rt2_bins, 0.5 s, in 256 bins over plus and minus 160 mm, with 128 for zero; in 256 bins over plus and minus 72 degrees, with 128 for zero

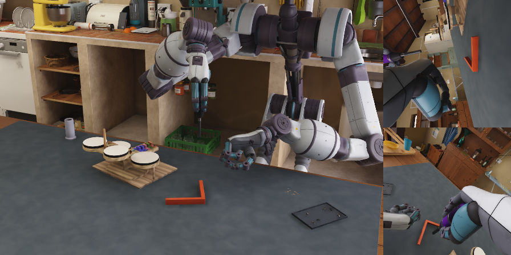R 734 -119 1073, -1 0 -100, 94 34 -1, 25, tips 22 35 153, 33 80 154, 9 81 154. L 773 25 887, 91 22 -35, -30 93 -20, 0, tips 24 -50 133, 28 -65 135, 9 -54 84. Base. Camera 2017 472 1547, -84 -41 -37, -44 90 0

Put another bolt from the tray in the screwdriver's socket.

0 150 190 122 128 128 128 234 129 127 128 128 129 128 128 128 128 130 104 127 133 112 114 255 128 128 128 128 128 128 128 128 128 128 128 128
